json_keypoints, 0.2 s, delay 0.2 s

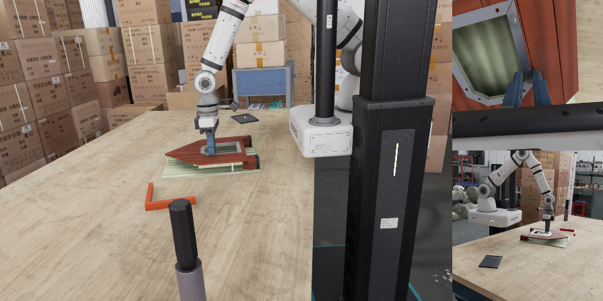R 14 490 57, 0 0 -100, -100 8 0, 14. Base. Camera -1004 390 427, 94 5 -34, 2 -100 -8
{"arm": {"points": [14.1, 490.3, 177.2, 31.4, 488.6, 57.2, -2.7, 491.2, 57.2]}, "base": [0.0, 0.0, 0.000]}

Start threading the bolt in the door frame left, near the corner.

{"arm": {"points": [14.1, 490.4, 177.6, 24.3, 489.2, 57.7, 4.2, 490.8, 57.6]}, "base": [-0.1, 0.0, 0.000]}
